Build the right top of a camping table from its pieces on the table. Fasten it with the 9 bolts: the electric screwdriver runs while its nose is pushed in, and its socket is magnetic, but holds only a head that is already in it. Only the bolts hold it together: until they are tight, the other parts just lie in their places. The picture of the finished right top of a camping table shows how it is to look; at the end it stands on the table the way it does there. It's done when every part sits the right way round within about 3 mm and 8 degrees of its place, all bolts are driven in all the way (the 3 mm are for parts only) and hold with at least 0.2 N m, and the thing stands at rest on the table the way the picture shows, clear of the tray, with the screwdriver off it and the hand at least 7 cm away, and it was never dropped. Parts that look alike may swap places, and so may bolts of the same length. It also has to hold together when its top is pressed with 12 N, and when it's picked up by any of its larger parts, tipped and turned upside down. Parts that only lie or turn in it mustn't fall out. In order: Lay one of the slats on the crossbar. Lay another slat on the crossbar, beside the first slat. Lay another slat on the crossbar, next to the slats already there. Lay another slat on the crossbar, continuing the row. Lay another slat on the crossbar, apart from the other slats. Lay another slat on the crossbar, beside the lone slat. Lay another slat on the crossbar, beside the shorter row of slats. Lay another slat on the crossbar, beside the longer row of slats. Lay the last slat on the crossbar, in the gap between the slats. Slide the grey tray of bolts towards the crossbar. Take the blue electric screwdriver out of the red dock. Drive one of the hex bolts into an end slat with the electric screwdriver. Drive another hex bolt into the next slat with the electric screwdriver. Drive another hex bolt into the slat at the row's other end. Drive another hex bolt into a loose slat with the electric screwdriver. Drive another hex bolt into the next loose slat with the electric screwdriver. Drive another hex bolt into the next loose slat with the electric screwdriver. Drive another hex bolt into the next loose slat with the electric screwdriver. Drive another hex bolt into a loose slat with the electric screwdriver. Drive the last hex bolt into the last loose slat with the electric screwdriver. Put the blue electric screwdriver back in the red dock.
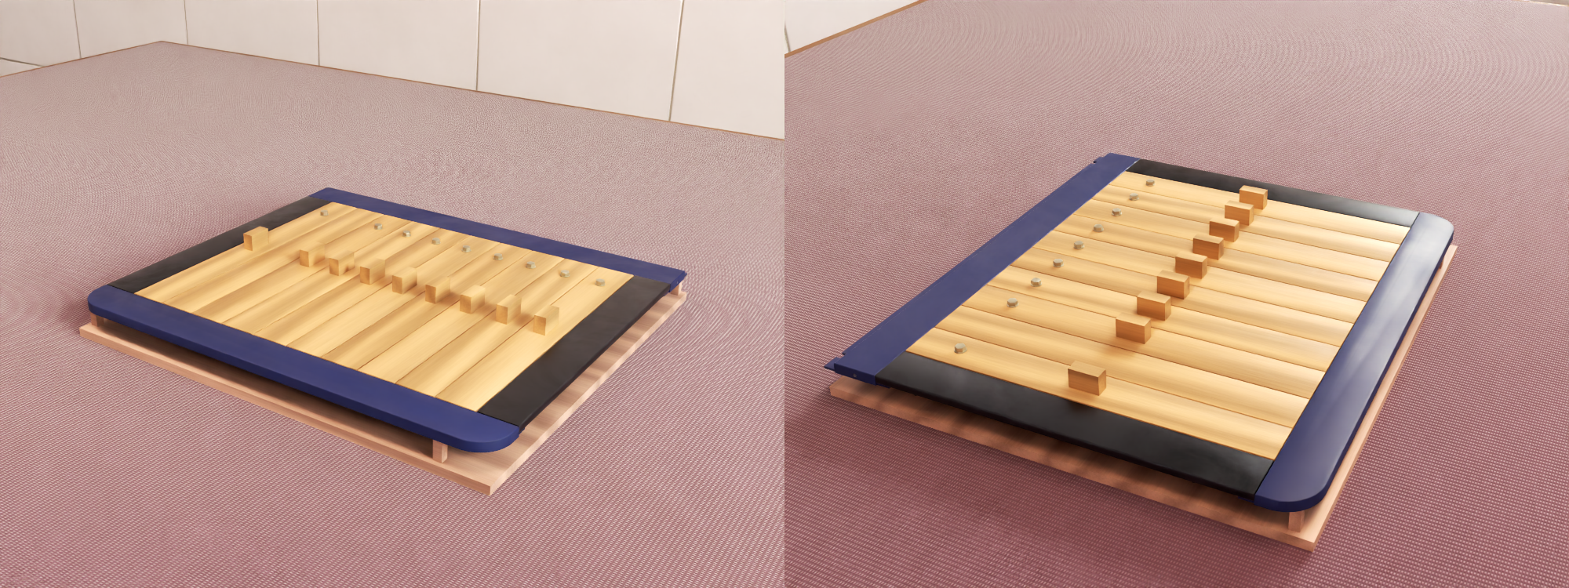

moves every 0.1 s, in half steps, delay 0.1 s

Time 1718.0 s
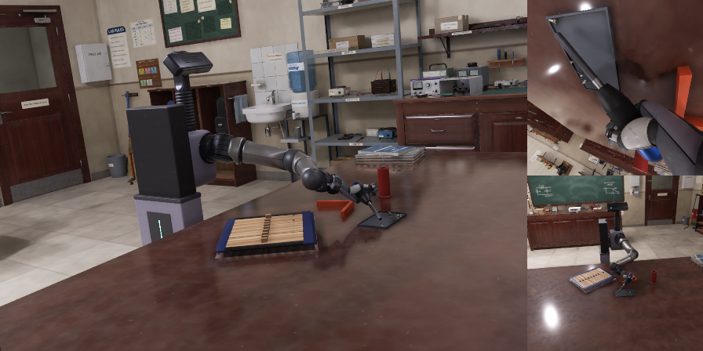C512 R576608685597477503521594526000t513541602i518549603m503536603r490545601e521592755

Rm501497498
Rm500495497
hold
Rt498509496m500493496
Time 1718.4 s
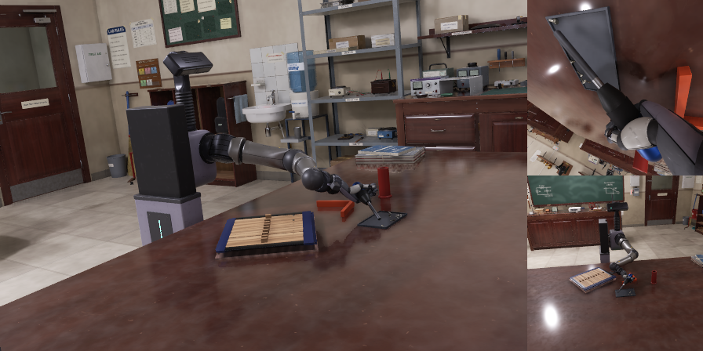C512 R576608685597477503521594526000t514541602i518549603m505537603r490545601e521592755

Rm499492495
Rm500494497
Rm500499500
Rm500501501
